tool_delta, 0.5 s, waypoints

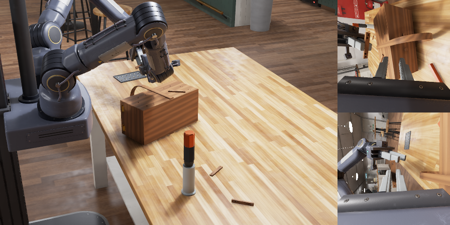R -102 664 1806, -32 24 92, 27 95 -15, 10. L -115 704 1895, 29 56 -78, -19 83 52, 26. Base. Camera 1673, 0 44 90, 100 1 0

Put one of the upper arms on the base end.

R478524474444474449490 L541529454417500500500
